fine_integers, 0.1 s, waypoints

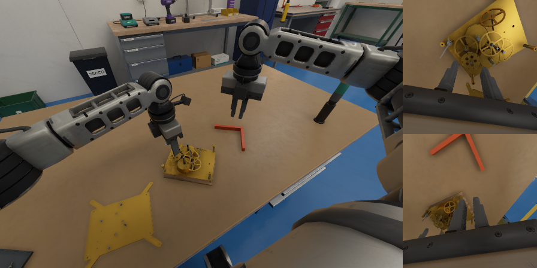R 417 -299 197, 0 0 -100, -73 -68 0, 14. L 447 -82 111, -2 -5 -100, -99 -15 3, 42. Base. Head -25 45. Camera 114 -34 490, 64 -30 -71, -42 -91 0
41662,-29908,19657,-28769,12544,-43,1418,44730,-8225,11096,23465,-20074,246,4216,0,0,0,-4313,7856

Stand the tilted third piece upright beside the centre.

41574,-29977,19679,-28771,12544,-40,1418,44730,-8225,13496,23442,-20078,272,4216,17,-7,0,-4293,7854
